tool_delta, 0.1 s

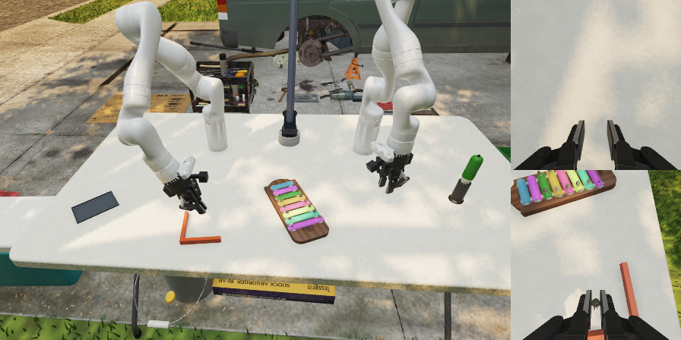R -203 693 686, 44 90 -3, -7 -1 -100, 11. L 415 679 755, -1 100 0, -33 0 95, 30. Camera 790, -2 62 78, 100 3 0

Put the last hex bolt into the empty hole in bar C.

R545504523504516493496 L500500500
